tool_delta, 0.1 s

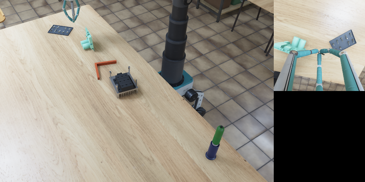R -390 997 1584, -5 100 -1, -31 0 95, 6, tips 0 -11 199, 8 4 198, -8 4 198. Base. Camera 1141, 1 72 69, 100 -1 0

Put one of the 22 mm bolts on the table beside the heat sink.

R468445488501502479494t500502499i498497499m502498499
